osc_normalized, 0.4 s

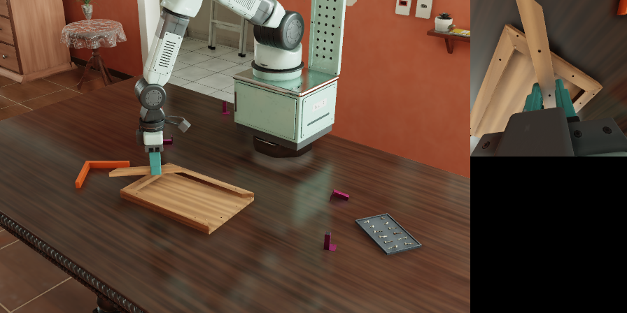R 451 -108 62, 0 -1 -100, -66 -75 1, 23. Camera 1365 983 815, -67 -58 -46, -65 76 0

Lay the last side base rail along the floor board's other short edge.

[-0.026, 0.550, 0.014, 0.007, -0.002, 0.420, 1.00]
